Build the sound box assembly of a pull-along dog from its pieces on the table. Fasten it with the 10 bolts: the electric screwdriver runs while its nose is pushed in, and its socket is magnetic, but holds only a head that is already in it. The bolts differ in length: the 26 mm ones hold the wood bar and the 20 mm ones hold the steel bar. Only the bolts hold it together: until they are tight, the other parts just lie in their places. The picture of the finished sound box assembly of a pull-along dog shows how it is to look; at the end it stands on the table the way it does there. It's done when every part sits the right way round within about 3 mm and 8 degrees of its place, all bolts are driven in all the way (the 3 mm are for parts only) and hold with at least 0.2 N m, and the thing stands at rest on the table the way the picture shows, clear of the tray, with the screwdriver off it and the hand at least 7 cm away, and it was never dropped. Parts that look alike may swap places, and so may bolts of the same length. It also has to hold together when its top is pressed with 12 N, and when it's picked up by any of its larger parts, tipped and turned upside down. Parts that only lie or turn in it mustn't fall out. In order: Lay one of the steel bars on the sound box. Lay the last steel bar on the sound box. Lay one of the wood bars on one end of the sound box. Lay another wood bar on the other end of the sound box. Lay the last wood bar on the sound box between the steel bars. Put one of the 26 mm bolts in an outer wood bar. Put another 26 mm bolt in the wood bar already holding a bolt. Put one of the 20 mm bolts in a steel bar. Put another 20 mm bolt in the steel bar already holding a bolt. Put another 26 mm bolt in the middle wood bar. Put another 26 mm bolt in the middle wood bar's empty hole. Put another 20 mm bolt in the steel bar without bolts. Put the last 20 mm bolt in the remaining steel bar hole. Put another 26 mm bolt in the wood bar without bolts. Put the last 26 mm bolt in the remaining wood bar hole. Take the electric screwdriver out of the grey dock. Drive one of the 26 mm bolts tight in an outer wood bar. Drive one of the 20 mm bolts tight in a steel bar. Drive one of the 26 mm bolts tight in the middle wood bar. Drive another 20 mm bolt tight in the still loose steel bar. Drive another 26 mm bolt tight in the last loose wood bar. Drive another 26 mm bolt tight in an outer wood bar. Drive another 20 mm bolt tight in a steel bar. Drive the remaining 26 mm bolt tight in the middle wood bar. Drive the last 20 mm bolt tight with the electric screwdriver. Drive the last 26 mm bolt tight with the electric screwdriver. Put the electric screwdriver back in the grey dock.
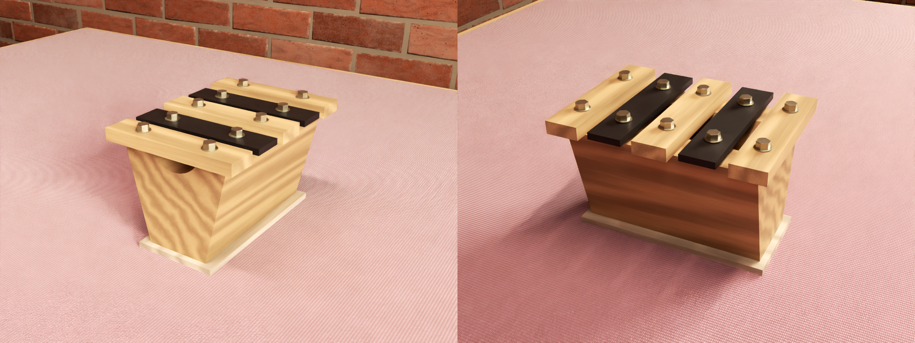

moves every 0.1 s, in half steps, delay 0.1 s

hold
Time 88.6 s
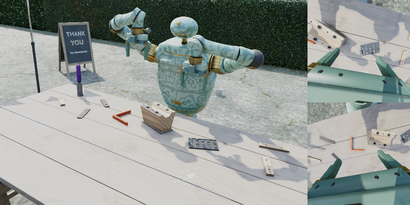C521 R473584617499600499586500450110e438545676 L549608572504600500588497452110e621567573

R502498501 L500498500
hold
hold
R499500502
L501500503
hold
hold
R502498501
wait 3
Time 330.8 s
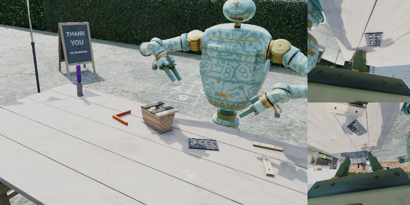C521 R531601576556566450555515582054e486580674 L608632550438572531454500411000e711588550

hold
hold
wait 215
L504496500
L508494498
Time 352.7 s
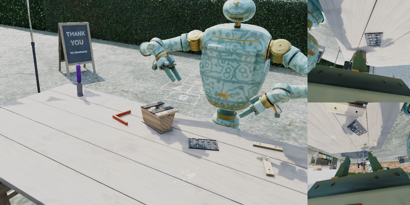C521 R531601576556566450555515582054e486580674 L608632550438572531454500411000e711588550

L515492495499500497500
L521494492498498492514
L536506491495496485507
L548520493490496478522
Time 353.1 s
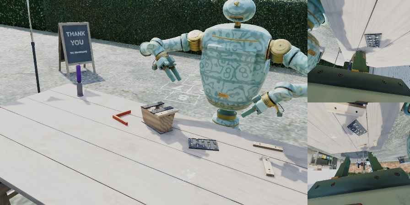C521 R531601576556566450555515582054e486580674 L611631548441575530455500411014e713585551

L558538497487494467500
L562552497484492460539
R499500502 L563562500481490454500
L564568501479488453509
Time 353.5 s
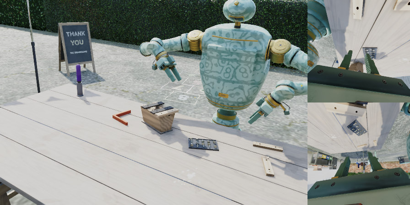C521 R531601576556566450555515582054e486580674 L624640547460590519460502408044e715583552

L562570501478488455500
L559572502479490457500
L550566502482492464500
L539558500486492473500
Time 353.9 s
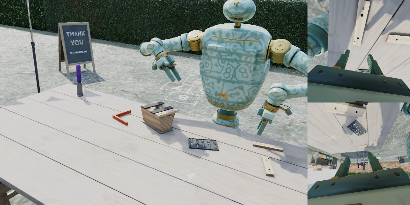C521 R530601576556566450555515582054e486579674 L635654547486599504467499406053e714585551

L526546499490494482500
L515538502494498490500
L506526501
L502516501499500497500
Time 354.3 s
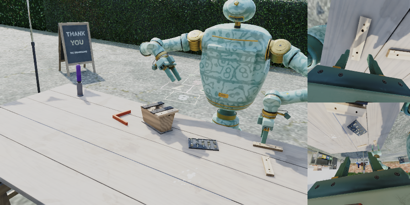C521 R530601576556566450555515582054e486579674 L641665547501600496471497404053e711591551

L502508501
hold
hold
hold
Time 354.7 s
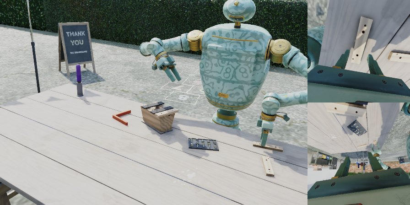C521 R530601576556566450555515582054e486579674 L641667547501600496471497404053e711591552

L500498500
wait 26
L500504500
L502510501
L501516503
L499520502
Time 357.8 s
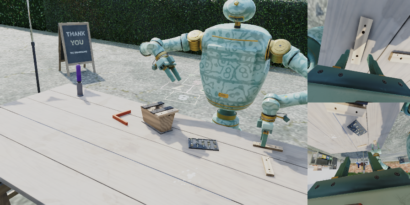C521 R530601576556566450555515582054e486579674 L641669547502600496471497404053e711592552

L499520502
L501516503
hold
hold
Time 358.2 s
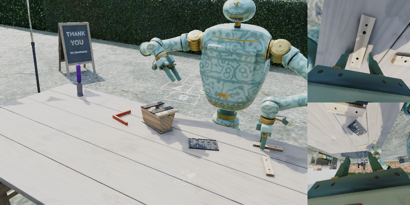C521 R530601576556566450555515582054e486579674 L641672547502600496471497404053e710594552

hold
L500500500499500502487
hold
hold
hold
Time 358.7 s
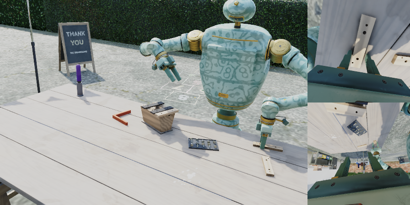C521 R530601576556566450555515582054e486579674 L641672547501600496471496404040e710594552

L502500501500500500468
hold
L500500500
hold
L500498500500500500490
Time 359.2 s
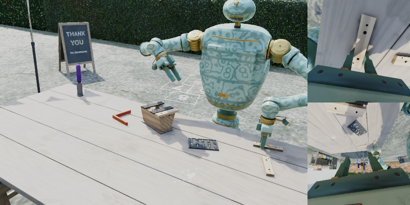C521 R530601576556566450555515582054e486579674 L641672547501600496471496404029e710594552

L500498500500502500490
L500500500500502500490
L500500500500500500500
hold
hold
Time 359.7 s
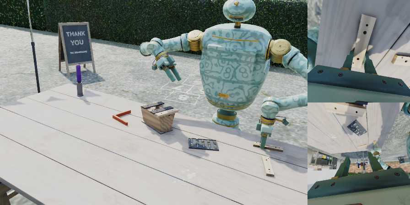C521 R530601576556566450555515582054e486579674 L641672547501600496470496405029e710594552

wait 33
R501498503 L500494500
R500496504 L500488500
R497492505 L494476499501500503500
R494490506499500497500 L487464499503502506500
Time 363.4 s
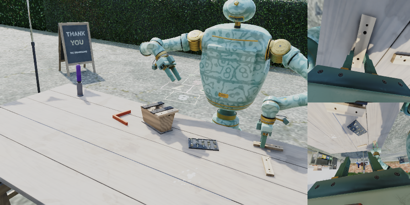C521 R530600577556566450555515582054e486579675 L641670547501600496470496405029e710593552

R495490504498498496500 L472452500510504515500
R500492500497498494500 L456440504514506524500
R506494494494496490500 L439432506517510533500
R512496488490494485500 L427428510520512542500
